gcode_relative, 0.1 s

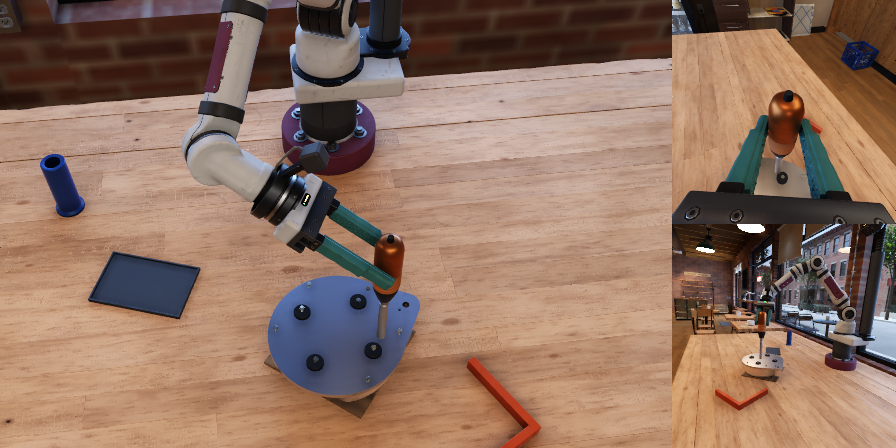R 470 16 247, 37 79 -49, 91 -42 1, 35. Camera 985 -111 954, -64 8 -77, 12 99 0

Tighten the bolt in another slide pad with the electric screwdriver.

G91 G1 X-0.1 Y-0.5 Z-0.3 A0.0 B0.0 C0.0 S25.5
